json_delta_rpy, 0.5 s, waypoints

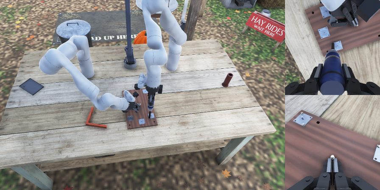R 427 1 794, -35 62 -70, 87 50 0, 2. L 516 66 961, 1 1 -100, -96 29 -1, 34. Camera 1171 -114 1844, -61 12 -78, 15 99 3

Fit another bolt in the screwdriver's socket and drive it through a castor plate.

{"right": {"position": {"x": -0.4, "y": -0.8, "z": -2.9}, "rotation": {"roll": -0.3, "pitch": 0.1, "yaw": 0.0}, "grip": 0.00}, "left": {"position": {"x": -21.7, "y": 6.6, "z": 41.7}, "rotation": {"roll": -2.9, "pitch": -2.2, "yaw": -8.9}, "grip": 0.01}}
